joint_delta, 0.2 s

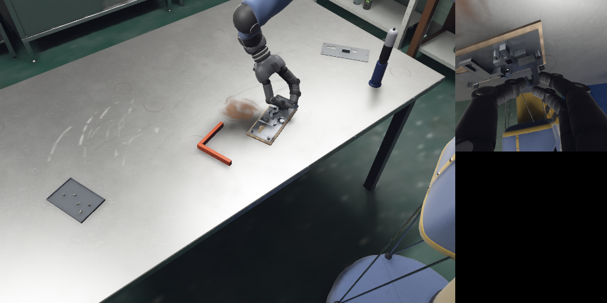R joints 109 20 -138 90 -69 53 -103, 663 -188 61, -64 2 -77, -28 -94 21, 14, tips 0 -19 176, 15 22 178, -15 12 175. Torso joints 617. Base. Camera 293 801 997, 35 -55 -76, -85 -53 0

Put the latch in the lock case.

R494490491494498500488486t500509497i500486495m500499500 B500500500
